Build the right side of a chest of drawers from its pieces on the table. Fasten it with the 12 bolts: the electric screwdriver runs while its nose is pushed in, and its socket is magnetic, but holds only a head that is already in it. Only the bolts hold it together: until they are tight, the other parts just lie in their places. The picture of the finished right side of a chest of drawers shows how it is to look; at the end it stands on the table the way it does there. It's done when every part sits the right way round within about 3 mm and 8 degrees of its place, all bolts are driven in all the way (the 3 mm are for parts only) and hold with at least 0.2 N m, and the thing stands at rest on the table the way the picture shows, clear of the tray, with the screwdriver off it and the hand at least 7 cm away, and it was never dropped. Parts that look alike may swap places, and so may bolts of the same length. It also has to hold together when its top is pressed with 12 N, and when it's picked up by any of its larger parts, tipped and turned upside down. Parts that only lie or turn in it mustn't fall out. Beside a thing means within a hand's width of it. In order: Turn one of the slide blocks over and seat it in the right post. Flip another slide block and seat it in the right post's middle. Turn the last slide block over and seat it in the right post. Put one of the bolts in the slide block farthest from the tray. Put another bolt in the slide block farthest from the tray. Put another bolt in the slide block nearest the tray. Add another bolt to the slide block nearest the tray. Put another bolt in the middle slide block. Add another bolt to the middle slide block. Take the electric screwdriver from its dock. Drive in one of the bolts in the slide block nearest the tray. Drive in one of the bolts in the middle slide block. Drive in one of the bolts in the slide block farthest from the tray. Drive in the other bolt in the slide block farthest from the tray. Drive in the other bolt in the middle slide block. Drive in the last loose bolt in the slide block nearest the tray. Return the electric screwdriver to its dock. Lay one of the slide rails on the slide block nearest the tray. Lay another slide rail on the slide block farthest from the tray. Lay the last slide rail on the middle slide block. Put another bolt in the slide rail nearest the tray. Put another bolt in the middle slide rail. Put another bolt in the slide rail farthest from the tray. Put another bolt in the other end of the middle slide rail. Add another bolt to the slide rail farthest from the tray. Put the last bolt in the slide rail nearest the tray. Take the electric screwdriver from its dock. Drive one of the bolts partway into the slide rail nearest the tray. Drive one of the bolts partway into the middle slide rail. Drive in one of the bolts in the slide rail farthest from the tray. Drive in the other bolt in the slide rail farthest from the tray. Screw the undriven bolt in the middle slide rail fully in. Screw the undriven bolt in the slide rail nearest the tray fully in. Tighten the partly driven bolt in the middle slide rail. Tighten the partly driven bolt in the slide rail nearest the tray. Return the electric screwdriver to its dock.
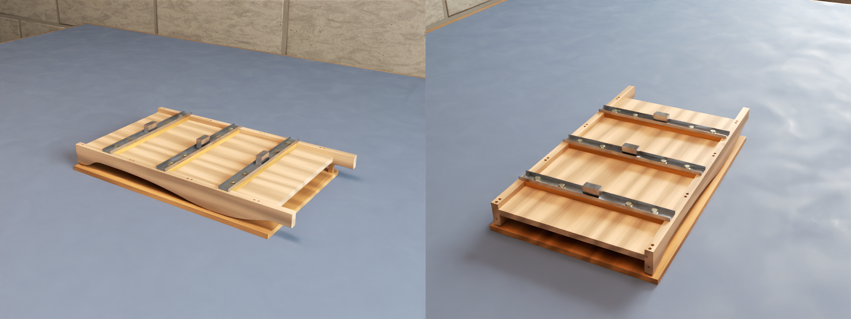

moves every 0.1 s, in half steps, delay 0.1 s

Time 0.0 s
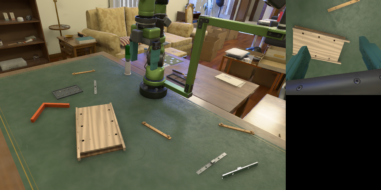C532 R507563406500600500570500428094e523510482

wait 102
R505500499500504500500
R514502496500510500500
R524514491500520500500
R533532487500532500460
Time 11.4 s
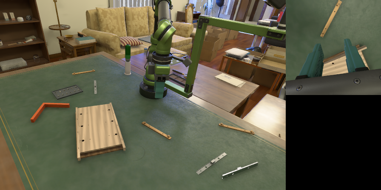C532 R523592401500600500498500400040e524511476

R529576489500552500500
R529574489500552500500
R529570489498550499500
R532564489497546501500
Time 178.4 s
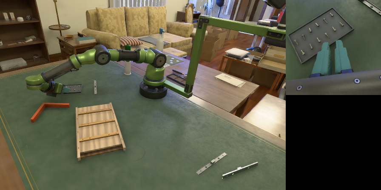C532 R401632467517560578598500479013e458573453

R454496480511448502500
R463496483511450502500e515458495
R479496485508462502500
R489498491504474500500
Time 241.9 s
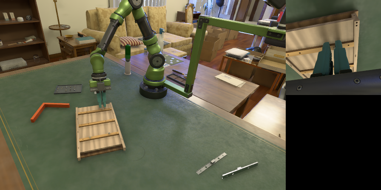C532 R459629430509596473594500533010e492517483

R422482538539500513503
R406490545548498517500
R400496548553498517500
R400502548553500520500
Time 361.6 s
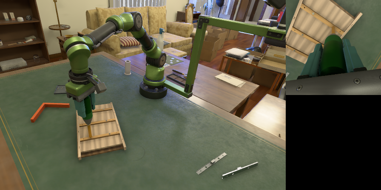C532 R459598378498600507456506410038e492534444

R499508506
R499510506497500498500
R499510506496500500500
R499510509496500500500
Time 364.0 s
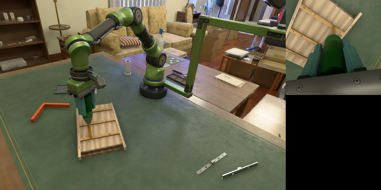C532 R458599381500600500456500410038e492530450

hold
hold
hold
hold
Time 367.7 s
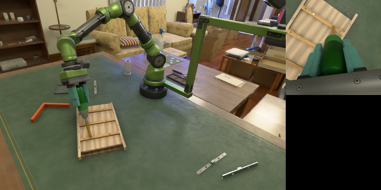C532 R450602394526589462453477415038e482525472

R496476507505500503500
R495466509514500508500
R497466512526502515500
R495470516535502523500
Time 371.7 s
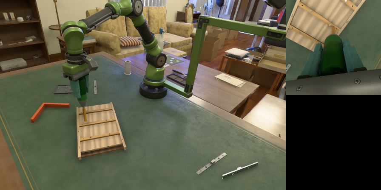C532 R449594400500600500456500410038e492522463

R514510508
R510510506
R505508503
R502506501
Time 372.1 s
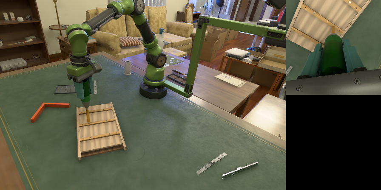C532 R451596402500600500456500410038e494521465

R499506502
R499510502
R499512502
R502512501
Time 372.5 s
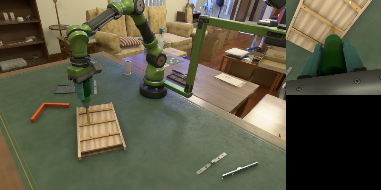C532 R451597402500600499456499410038e493521465

R501512503
R502512501
R502512501
hold
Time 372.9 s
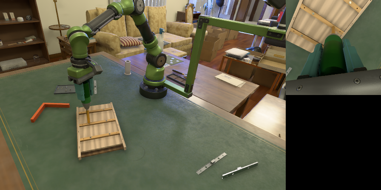C532 R452598402500600499456499410038e494521465

R502510501
hold
R502510501
R501510503
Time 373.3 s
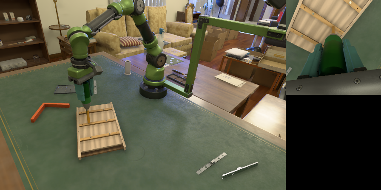C532 R452598402499600500456499410038e494521465

R501512503
hold
hold
hold
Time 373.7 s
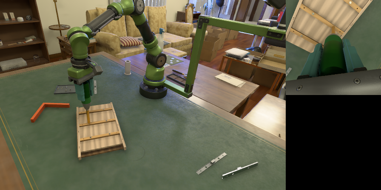C532 R452599402499600499456499410038e493521465

hold
hold
hold
hold
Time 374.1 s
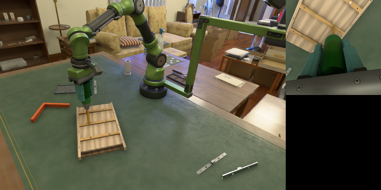C532 R452599402499600499456499410038e493521465

hold
hold
hold
hold
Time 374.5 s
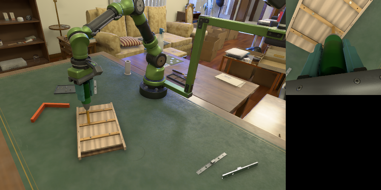C532 R452599402499600499456499410038e493521465

hold
hold
R502510501
hold
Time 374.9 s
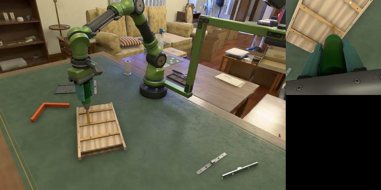C532 R452599402499600499456499410038e493521465

R502512501
hold
hold
R500512500
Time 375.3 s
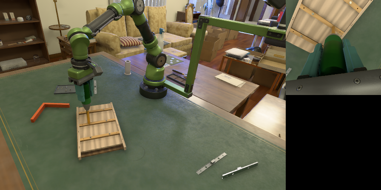C532 R452599402499600500456499410038e493521464

hold
hold
hold
hold
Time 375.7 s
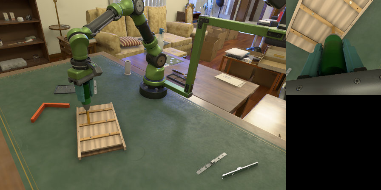C532 R452599401500600500456500410038e493521464

hold
hold
hold
hold
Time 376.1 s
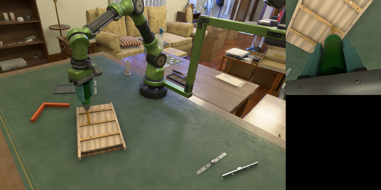C532 R452599401500600500456500410038e493521464

hold
hold
R501508503501500498500
hold
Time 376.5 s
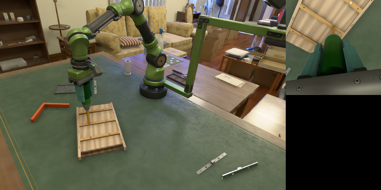C532 R452599401500600500456500410038e493521464

R502510501
hold
hold
hold
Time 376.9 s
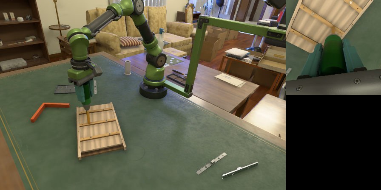C532 R452600401500600500456500410038e493521464

hold
hold
hold
hold
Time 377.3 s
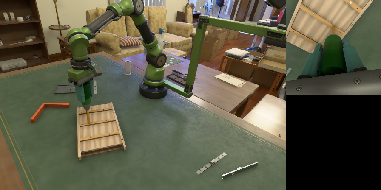C532 R452600401500600500456500410038e493522464

hold
R501508503
R497506505498500496500
R493502508495500493500
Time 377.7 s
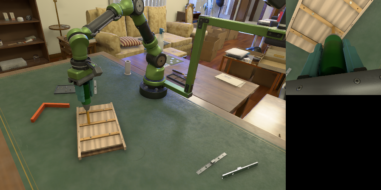C532 R451599402500600500456500410038e493521464

R491504511493500491500
R490506513492500490500
R486506515491500488500
R484506516489500484500e472508521
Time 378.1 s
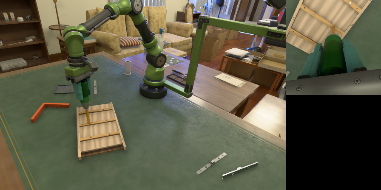C532 R449599404507599493456497410038e491521467

R483506518489500484500
R483508518489500484500
R484508516489498484500
R484508516489498484500
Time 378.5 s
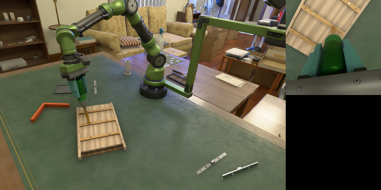C532 R445600407519597483455493411038e486523471

R484510516489500484500
R485510517489500484500
R486510515489500487500
R487508513491498488500
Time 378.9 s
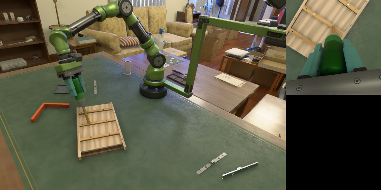C532 R441601411530591473454489412038e480525475

R492502509494498490500
R497492505
R499478506505500503500
R498468511508500510500
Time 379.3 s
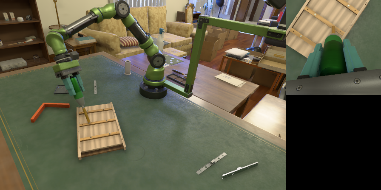C532 R440601413535589470454488412038e477528477

R501466519517502522500
R504470525528502531500
R508478526531500534500
R507486523529498533500
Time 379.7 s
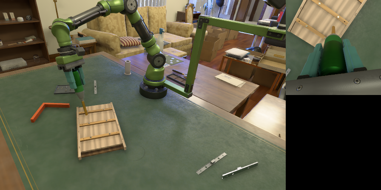C532 R440595416521596482455493411038e486522476

R506492517523498525500
R502496513514500515500
R500500507505500507500
hold
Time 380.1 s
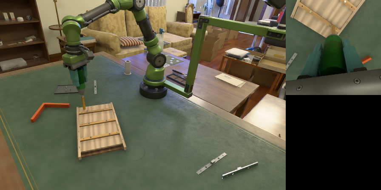C532 R441594420501600500456500410038e494518474

R500498500500500500500
hold
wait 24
R502500501502500497500
R505506503505500496500
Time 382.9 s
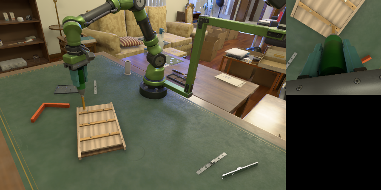C532 R441594421501600500456500410038e494518474

R506510501505500496500
R506512501503500495500
R503510502
R502508501501500498500
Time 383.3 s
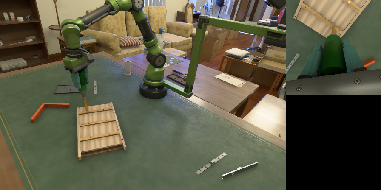C532 R443596421504600503456504410038e493519473

R500506500
R500506500
R502506501
R502510501
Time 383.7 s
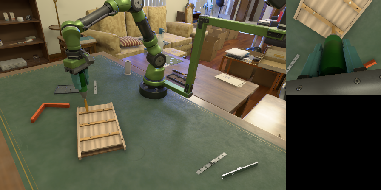C532 R443597421505600503456505410038e492519473

R502510501
R502510504
R502510504500500500500
R505510503499500502500
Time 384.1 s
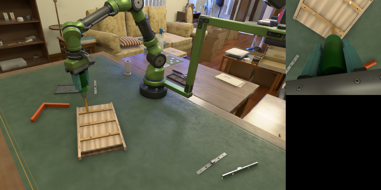C532 R443598421504600502456504410038e492519473

R505510503
R505510503499500502500
R504510505499500502500
R504510505499500502500
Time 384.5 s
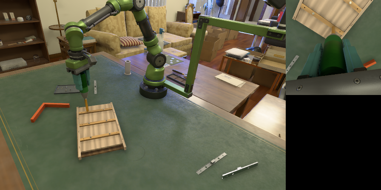C532 R444598422502600501456502410038e494518474

R504510505499500502500
R505510503
R505510503500500500500
R504510505500500500500
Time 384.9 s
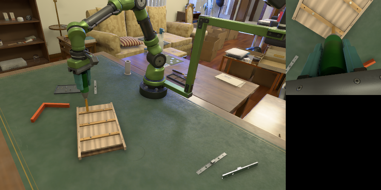C532 R444599422501600500456500410038e495517475

hold
hold
hold
hold
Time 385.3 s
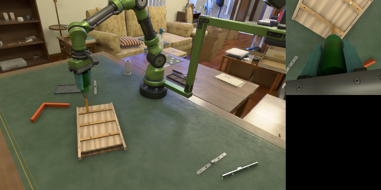C532 R444599422500600499456499410038e496517475

hold
hold
hold
hold
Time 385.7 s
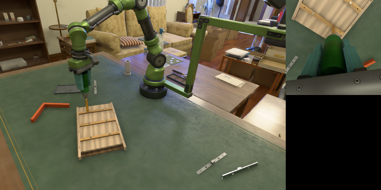C532 R444599422500600499456499410038e496517475

hold
hold
R502510501
hold
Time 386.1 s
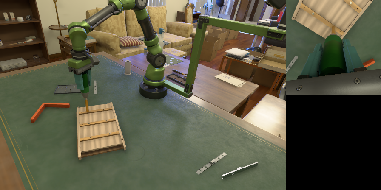C532 R444599422500600499456499410038e496517475

R502510501
R501510503
hold
R501512503
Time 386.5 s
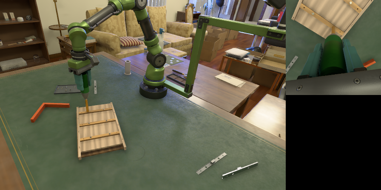C532 R444599422500600500456500410038e496517475

hold
hold
hold
R503510502
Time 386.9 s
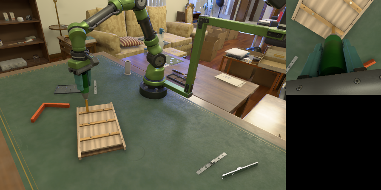C532 R444599422500600500456500410038e496517475

hold
hold
hold
hold
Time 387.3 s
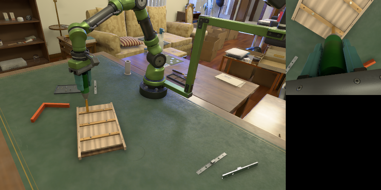C532 R445599422500600500456500410038e496517475

hold
hold
hold
hold
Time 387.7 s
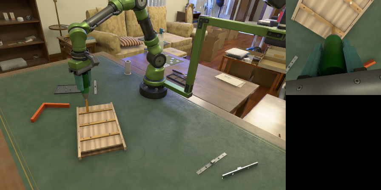C532 R444599422500600500457500410038e496517475

hold
hold
hold
hold
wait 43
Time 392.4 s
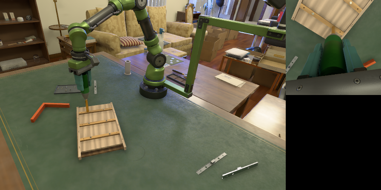C532 R445599422500600500456500410038e496517475

hold
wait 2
R501508503
R499506509497500498500
R499504513490500497500
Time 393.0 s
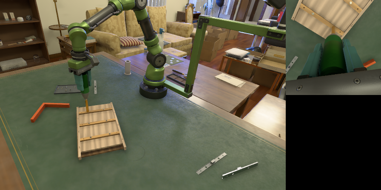C532 R444599422500600499457499410038e496517475

R496504514489502496500
R495504516490500494500
R495506520485500494500
R494506522483500493500
